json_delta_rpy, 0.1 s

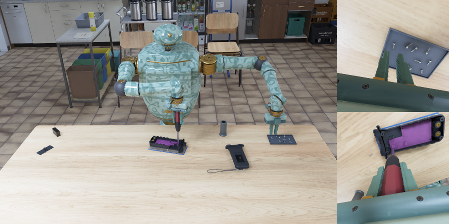R 410 60 175, -1 0 -100, -26 -96 0, 30. L 337 609 51, 0 0 -100, -11 99 0, 15. Base. Camera 1936 128 1078, -87 -7 -48, -6 100 -4

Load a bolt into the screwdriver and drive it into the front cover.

{"right": {"position": {"x": 0.3, "y": -0.2, "z": -1.3}, "grip": 0.00}}
